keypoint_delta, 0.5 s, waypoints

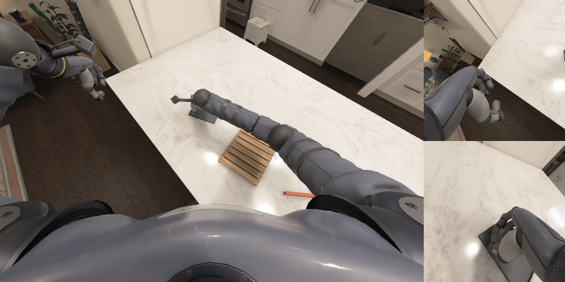R -94 581 480, -17 99 -2, -12 -1 99, 0, tips 18 40 105, 19 53 107, 6 45 63, -10 43 56, -22 42 51. L -341 322 347, 0 100 0, 23 0 -97, 18, tips 17 -24 106, 17 -70 108, 6 -44 74, -10 -40 66, -22 -39 59. Base. Camera 596, 0 89 47, 100 0 0

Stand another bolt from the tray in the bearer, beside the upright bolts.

R500490499500500501500500500t500504498i501495497m500500500r500500500l501500501 L500500500499500505501500496t500500500i500500500m500500500r500500499l500500500 B500500500
